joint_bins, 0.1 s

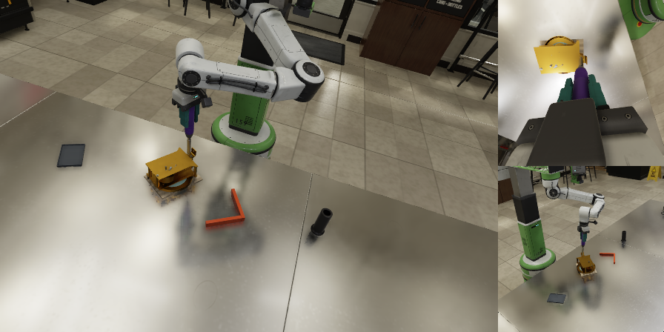R joints -54 73 92 118 -79 -98 49, 671 -43 246, -10 -2 -99, -92 38 9, 30. Torso joints 506. Base. Camera 1430 282 846, -73 -10 -68, -29 94 17

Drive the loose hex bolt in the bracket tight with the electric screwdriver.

128 128 128 128 128 128 128 1 128 128 128 128
